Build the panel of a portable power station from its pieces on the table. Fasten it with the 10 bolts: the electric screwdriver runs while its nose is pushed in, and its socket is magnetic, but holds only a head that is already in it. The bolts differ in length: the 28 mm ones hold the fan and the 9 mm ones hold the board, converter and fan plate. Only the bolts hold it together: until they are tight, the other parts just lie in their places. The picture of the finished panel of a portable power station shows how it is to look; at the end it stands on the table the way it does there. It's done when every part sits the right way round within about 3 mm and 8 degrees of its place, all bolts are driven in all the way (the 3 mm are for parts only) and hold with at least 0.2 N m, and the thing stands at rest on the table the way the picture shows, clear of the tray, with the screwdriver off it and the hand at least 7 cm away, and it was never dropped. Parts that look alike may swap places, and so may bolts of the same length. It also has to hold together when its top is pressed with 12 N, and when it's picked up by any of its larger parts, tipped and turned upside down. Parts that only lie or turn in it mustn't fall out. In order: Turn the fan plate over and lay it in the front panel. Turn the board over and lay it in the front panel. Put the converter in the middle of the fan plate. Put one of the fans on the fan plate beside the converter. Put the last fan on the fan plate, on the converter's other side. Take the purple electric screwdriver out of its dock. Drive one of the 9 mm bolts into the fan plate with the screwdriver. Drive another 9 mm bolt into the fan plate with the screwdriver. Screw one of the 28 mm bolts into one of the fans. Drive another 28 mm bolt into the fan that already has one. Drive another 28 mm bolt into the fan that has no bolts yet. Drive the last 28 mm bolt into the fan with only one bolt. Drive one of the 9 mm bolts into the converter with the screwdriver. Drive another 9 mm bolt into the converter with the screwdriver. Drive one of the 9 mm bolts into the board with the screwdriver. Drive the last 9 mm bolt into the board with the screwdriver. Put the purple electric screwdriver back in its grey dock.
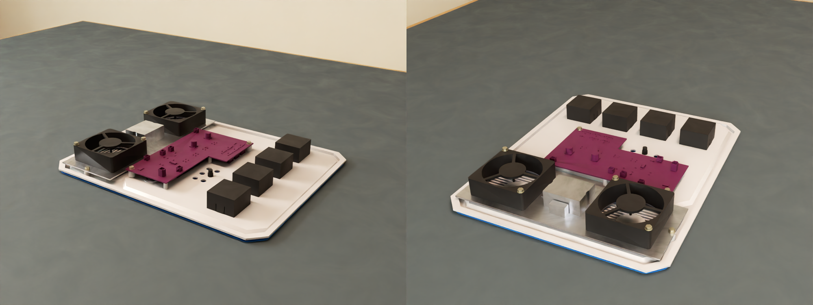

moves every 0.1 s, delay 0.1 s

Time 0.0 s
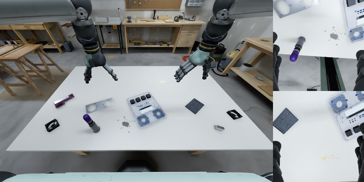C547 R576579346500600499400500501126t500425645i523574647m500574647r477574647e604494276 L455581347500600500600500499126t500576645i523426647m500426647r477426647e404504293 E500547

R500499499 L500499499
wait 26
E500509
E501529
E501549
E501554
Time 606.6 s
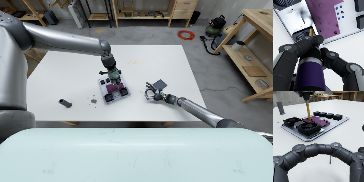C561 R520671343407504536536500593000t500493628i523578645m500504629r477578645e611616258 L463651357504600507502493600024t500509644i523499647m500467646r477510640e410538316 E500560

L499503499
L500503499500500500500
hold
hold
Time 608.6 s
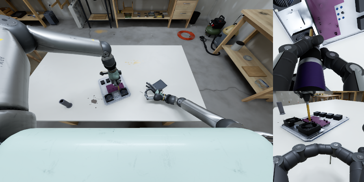C561 R520672343407504536536500593000t500493628i523578645m500504629r477578645e611616259 L463653357503600506502493600024t500509644i523499647m500467646r477510640e410540316 E500560

hold
L499503499
hold
hold
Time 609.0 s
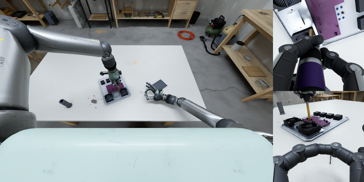C561 R520672343407504536536500593000t500493628i523578645m500504629r477578645e611616259 L463653357503600506502493600024t500509644i523499647m500467646r477510640e410540316 E500560

hold
hold
hold
L499503499
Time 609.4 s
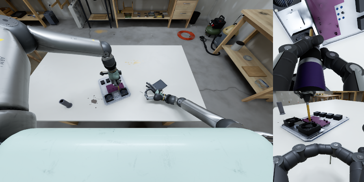C561 R520672343407504536536500593000t500493628i523578645m500504629r477578645e611616259 L463653357503600506502494600024t500509644i523499647m500467646r477510640e410540316 E500560

hold
hold
L500503498
hold
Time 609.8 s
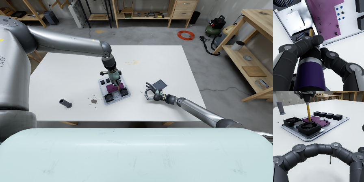C561 R520672343407504536536500593000t500493628i523578645m500504629r477578645e611616259 L463653357503600506502494600024t500509644i523499647m500467646r477510640e410540317 E500560

hold
hold
hold
L499503499
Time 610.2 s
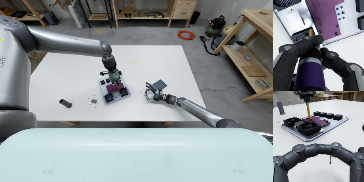C561 R520672343407504536536500593000t500493628i523578645m500504629r477578645e611616259 L463653357503600506502494600024t500509644i523499647m500467646r477510640e410540317 E500560

hold
hold
hold
hold
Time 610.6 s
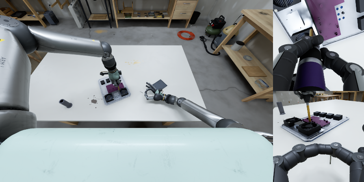C561 R520672343407504536536500593000t500493628i523578645m500504629r477578645e611616259 L463654357503600506502494600024t500509644i523499647m500467646r477510640e410540317 E500560

hold
hold
hold
hold
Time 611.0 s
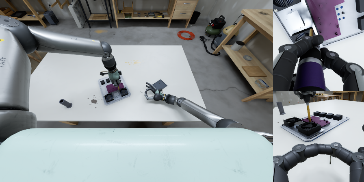C561 R520672343407504536536500593000t500493628i523578645m500504629r477578645e611616259 L463654357503600506502494600024t500509644i523499647m500467646r477510640e410540317 E500560

L499503498
hold
hold
hold
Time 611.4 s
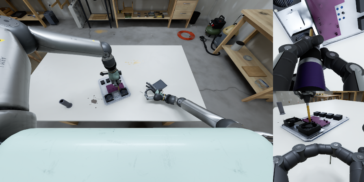C561 R520672343407504536536500593000t500493628i523577645m500504629r477578645e611616259 L463654357503600506502494600024t500509644i523499647m500467646r477510640e410540317 E500560

L500503499
hold
hold
hold
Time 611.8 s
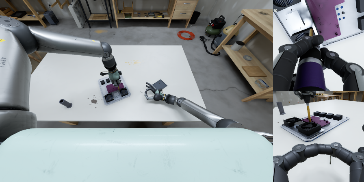C561 R520672343407504536536500593000t500493628i523577645m500504629r477578645e611616259 L463654357503600506502494600024t500509644i523499647m500467646r477510640e410540317 E500560

hold
hold
Lm500528492r500498501
hold
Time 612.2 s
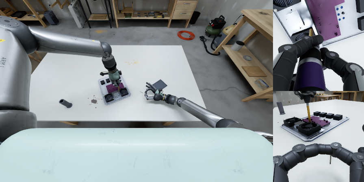C561 R520672343407504536536500593000t500493628i523577645m500504629r477578645e611616259 L463654357503600506501493600024t500509644i523499647m500467646r477510640e410540317 E500560

Lr500500501
hold
Lr500501499
L499499498r500501499
L499497498
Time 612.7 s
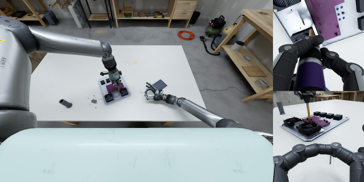C561 R520672343407504536536500593000t500493628i523578645m500504629r477578645e611616259 L463654357503600506502494600024t500509644i523499647m500467646r477510640e410540317 E500560

L500496499
L500495499
L500493499
L500490499
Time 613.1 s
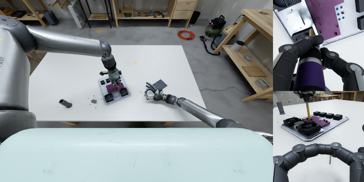C561 R520672342407504536536501593000t500493628i523577645m500504629r477578645e611616258 L463652357504600507502493600024t500509644i523499647m500467646r477510640e410539316 E500560

L500490498
L500490498
L501486499
L505482499
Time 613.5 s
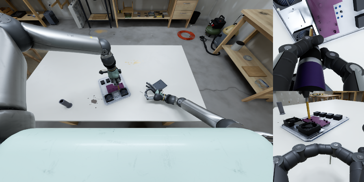C561 R520672342407504536536501593000t500493628i523578645m500504629r477578645e611616258 L464648357504600507502493600024t500509644i523499647m500467646r477510640e409537315 E500560

L517482496500503500500i500501500
L531485492500505500500
L540488491500506500500
L544491491499507500500i500501499e534496509
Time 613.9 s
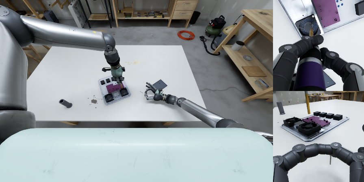C561 R520672342407504536536500593000t500493628i523577645m500504629r477578645e611616258 L475641354504600507508493599024t500509644i523499647m500467646r477510640e416534317 E500560

L546492491499507500500
L546492490500507500500
L547490489501507500500
L546491488500507500500
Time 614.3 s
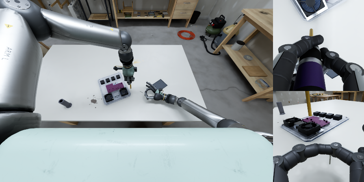C561 R520670342407504536536501593000t500493628i523577645m500504629r477578645e611616258 L496637350504600506519493598024t500509644i523499647m500467646r477510640e431531320 E500560

L546490489500507500500
L544490491500507500500e539496501
L538492492500506499500
L531494493500504499500
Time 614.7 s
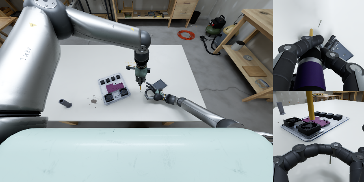C561 R520672342407503536536501593000t500493628i523578645m500504629r477578645e610616258 L515635346505600505529494596024t500509644i523499647m500467646r477510640e447531321 E500560

L519496494500503500500
L511496496
hold
hold
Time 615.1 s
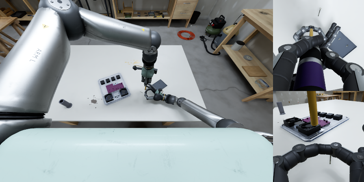C561 R520672342407503536536501593000t500493628i523578645m500504629r477578645e610616258 L522634345505600505531494595024t500509644i523499647m500467646r477510640e453531320 E500560

hold
hold
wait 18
L499497498
L499492499
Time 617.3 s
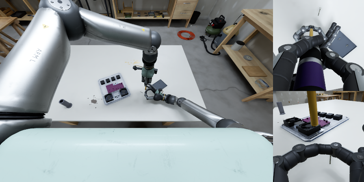C561 R520672342407504536536501593000t500493628i523578645m500504629r477578645e610616258 L521634345505600505531494595024t500509644i523499647m500467646r477510640e453531320 E500560

L494488500500499500500
L484486500500495500500
L471489500500489500500
L458497500500484500500e465497500
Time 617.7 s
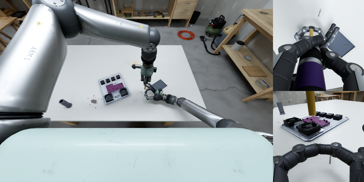C561 R520672342407503536536501593000t500493628i523578645m500504629r477578645e610616258 L517630345505600505526493596024t500509644i523499647m500467646r477510640e446528320 E500560

L450504500500482500500
L449505499500482500500
L449505498499481500500
L450506497500481500500
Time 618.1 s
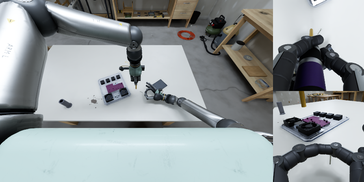C561 R520671342407504536536500593000t500493628i523577645m500504629r477578645e611616258 L496631346504600507499493600024t500509644i523499647m500467646r477510640e427529319 E500560

L451505498500482501500e463503491
Re500499504 L456504499500484501500
L467502499500488500500
L477501499500492500500
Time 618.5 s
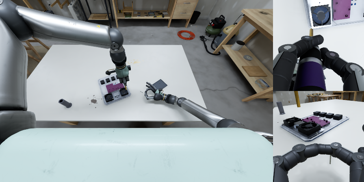C561 R520671342407504536536501593000t500493628i523577645m500504629r477578645e612616259 L477634346501600508474493596024t500509644i523499647m500467646r477510640e412530315 E500560

L487500499500495500500
L495499499
hold
hold
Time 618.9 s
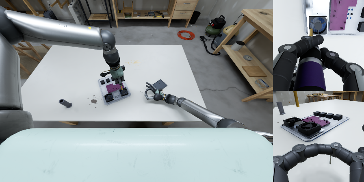C561 R520671342407504536536501593000t500493628i523577645m500504629r477578645e611616259 L472634346501600508468493594024t500509644i523499647m500467646r477510640e410531314 E500560

hold
L499498499
hold
R503498498499499497500t500494506i500506497m500504506r500505497
R508496496498499494500t500473515i500516491m500532517r500514492
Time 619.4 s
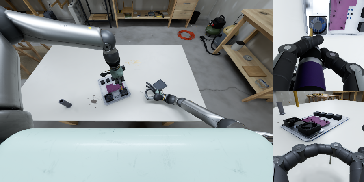C561 R520671342407504536536501593000t500493628i523578645m500504630r477578645e612615259 L472634346501600508468493594024t500509644i523499647m500467646r477510640e410531314 E500560

R515493494497499487500t500455517i500517490m500553516r500518489
R520492491495499480500t500450511i500513491m500547509r500517489
R521491491495496474500i500511492m500533501r500513490
R520491491496493470500t500479499i500509493m500515499
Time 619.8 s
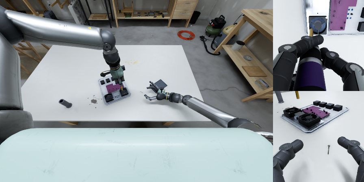C561 R527669339410528533534498594084t500450647i523595635m500552647r477597634e624603258 L472634346501600508468493594024t500509644i523499647m500467646r477510640e409531314 E500560

R519491492497490468500
R517493492497488468500t500496499
R516492494498486469500
R514492494499483471500
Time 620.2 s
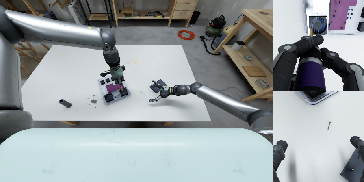C561 R536667336429568518517491598108t500436645i523602629m500562647r477602629e629591267 L472634346501600508468493594024t500509644i523499647m500467646r477510640e410531314 E500560

R511492496501478473500
R509493497503475476500
R505493499505472481500
R501493500506470485500e480489534
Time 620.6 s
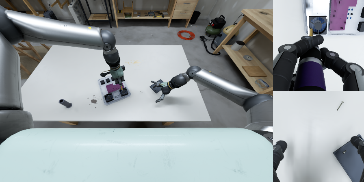C561 R542665334456590502480488597109t500435645i523602629m500562647r477603629e623586282 L472634346501600508468493594024t500509644i523499647m500467646r477510640e410531314 E500560

R498493501508467489500
R497493502510467493500e488484523
R496493501510467495500
R496493502510466496500e490486517
